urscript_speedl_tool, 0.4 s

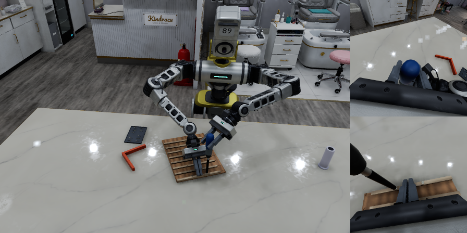R 114 909 866, 19 67 -71, -97 0 -26, 2. L 138 733 867, -70 53 -48, -56 1 83, 34. Base. Camera 940, 0 57 82, 100 0 0

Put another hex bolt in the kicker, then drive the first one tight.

speedl(in_tool([0.000, 0.000, 0.000, 0.00, 0.00, 0.00]), a=5) # right
rq_move(241) # right
speedl(in_tool([0.002, 0.001, 0.007, 0.00, 0.00, 0.00]), a=5) # left
rq_move(254) # left
set_base([0.000, 0.000, 0.000])
